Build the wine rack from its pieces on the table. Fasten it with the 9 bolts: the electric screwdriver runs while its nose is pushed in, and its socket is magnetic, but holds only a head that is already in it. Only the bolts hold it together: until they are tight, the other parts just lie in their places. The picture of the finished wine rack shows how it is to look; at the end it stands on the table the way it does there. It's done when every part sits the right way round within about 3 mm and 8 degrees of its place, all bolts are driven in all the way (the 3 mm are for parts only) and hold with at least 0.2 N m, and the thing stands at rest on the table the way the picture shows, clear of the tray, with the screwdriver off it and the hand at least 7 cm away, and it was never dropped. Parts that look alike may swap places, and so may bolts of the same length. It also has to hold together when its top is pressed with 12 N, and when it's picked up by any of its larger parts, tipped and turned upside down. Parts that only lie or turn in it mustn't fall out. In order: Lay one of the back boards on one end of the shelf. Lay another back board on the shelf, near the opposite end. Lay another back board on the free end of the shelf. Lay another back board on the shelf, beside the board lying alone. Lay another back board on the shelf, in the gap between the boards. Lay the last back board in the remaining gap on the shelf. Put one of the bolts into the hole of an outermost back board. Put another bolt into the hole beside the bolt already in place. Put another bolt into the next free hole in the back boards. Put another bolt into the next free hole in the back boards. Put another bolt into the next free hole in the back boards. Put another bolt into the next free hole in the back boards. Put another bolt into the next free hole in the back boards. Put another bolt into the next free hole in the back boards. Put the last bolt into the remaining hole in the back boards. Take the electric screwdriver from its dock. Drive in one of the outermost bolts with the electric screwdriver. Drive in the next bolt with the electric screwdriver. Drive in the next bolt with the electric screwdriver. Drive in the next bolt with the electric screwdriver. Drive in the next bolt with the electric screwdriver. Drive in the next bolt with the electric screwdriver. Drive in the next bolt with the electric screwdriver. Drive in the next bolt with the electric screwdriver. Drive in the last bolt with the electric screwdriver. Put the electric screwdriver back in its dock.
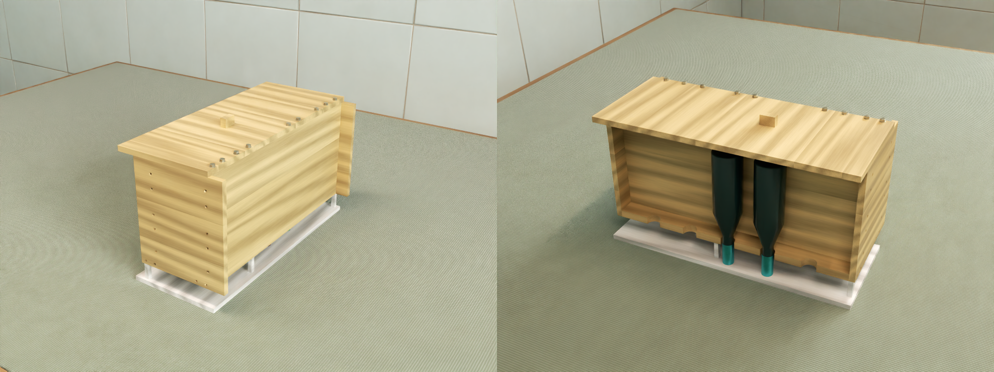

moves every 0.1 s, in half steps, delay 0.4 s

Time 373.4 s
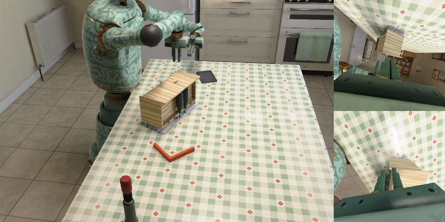C532 R508682668498600499596501472016e482621601 L523691700474535410596500472002e501676813

R537496573
R526498554 L497498500
R518502535
R510504516
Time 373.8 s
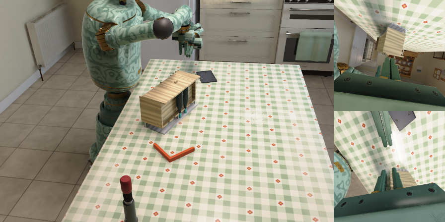C532 R517681687499600499596501472016e493620619 L522690697474535410596500472002e502675811

R503502505
R500500500501500498500
hold
hold
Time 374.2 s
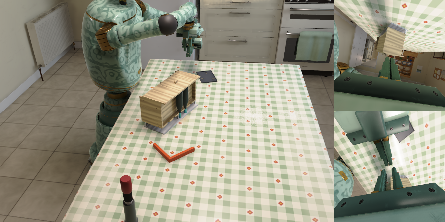C532 R521681695499600500596501472016e496621628 L522689697474535410596500472002e502675811

hold
hold
hold
hold
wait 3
